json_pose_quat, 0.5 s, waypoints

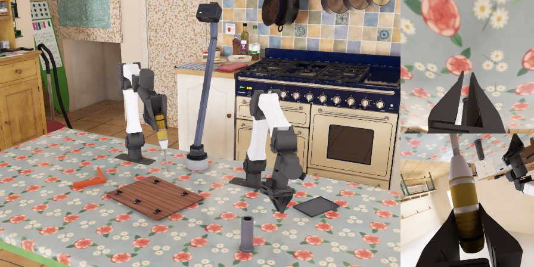R 331 38 1043, 53 77 -35, -80 59 8, 36. L 331 518 824, 20 -13 -97, 42 91 -3, 12. Camera 1764 1012 1600, -83 -47 -32, -49 87 -1
{"right": {"position": [0.331, 0.038, 1.043], "rotation": [0.493, -0.352, 0.743, 0.286], "gripper": 0.036}, "left": {"position": [0.331, 0.518, 0.824], "rotation": [0.110, 0.214, 0.970, -0.041], "gripper": 0.012}}

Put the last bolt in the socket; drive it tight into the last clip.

{"right": {"gripper": 0.026}, "left": {"position": [0.199, 0.613, 0.820], "rotation": [0.064, -0.046, 0.997, 0.001]}}
